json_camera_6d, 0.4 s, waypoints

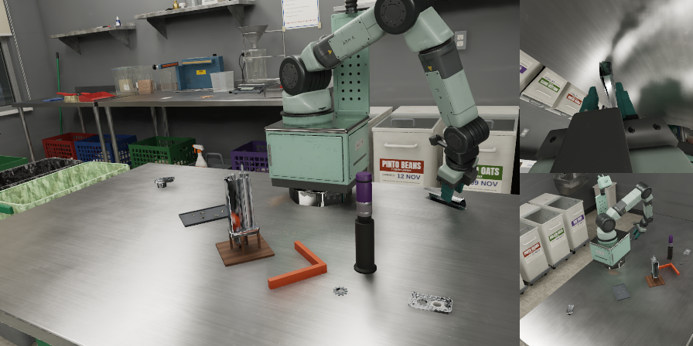R 524 52 1152, 19 64 74, -79 55 -27, 34. Camera 480, -9 -95 -29
{"arm": {"position": [0.524, 0.052, 1.152], "rotation": [0.582, 0.537, -0.610, -0.790, 0.550, -0.270], "gripper": 0.034}}

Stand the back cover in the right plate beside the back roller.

{"arm": {"position": [0.527, 0.063, 1.157], "rotation": [0.582, 0.536, -0.611, -0.790, 0.550, -0.271], "gripper": 0.034}}
